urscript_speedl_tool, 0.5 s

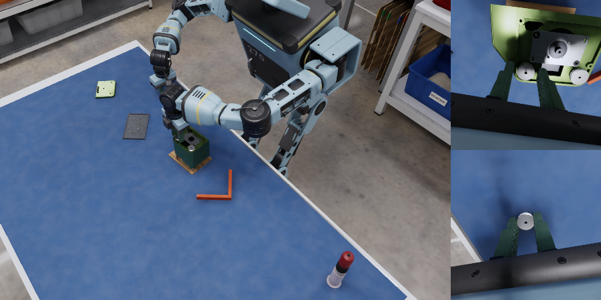R -269 1315 1387, 0 100 0, -78 0 -62, 23. L -174 1185 1018, 0 100 0, 62 0 -78, 34. Base. Camera 1329, 1 78 63, 100 -1 0

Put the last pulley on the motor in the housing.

speedl(in_tool([0.036, 0.011, -0.088, 0.01, 0.02, -0.05]), a=5) # right
rq_move(254) # right
speedl(in_tool([0.008, 0.061, -0.063, 0.00, 0.00, -0.15]), a=5) # left
rq_move(164) # left
set_base([0.000, 0.000, 0.000])
